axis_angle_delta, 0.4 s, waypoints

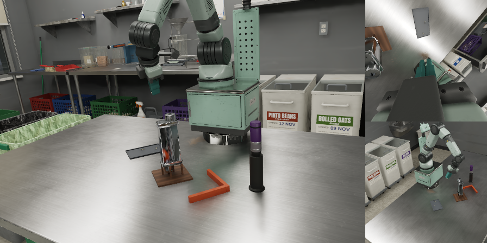R 320 -123 284, -44 -26 -86, -47 -74 47, 6. Camera 1164 505 480, -81 -50 -29, -50 86 -9

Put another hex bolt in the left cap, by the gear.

position: 2.8 6.4 -0.4; rotation: -0.47 -0.69 -0.55 27.0; gripper: 0.0
